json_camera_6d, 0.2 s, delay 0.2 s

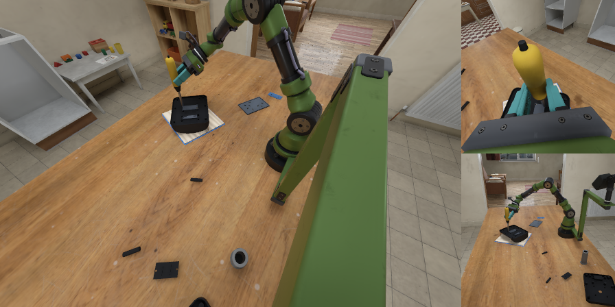R -228 -312 647, -77 61 20, -43 -73 53, 33. Camera 537, 0 -59 -81
{"arm": {"position": [-0.228, -0.312, 0.647], "rotation": [-0.470, -0.319, -0.823, -0.433, -0.729, 0.530], "gripper": 0.033}}

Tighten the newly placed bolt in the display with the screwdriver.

{"arm": {"position": [-0.228, -0.308, 0.653], "rotation": [-0.475, -0.317, -0.821, -0.433, -0.728, 0.531], "gripper": 0.023}}
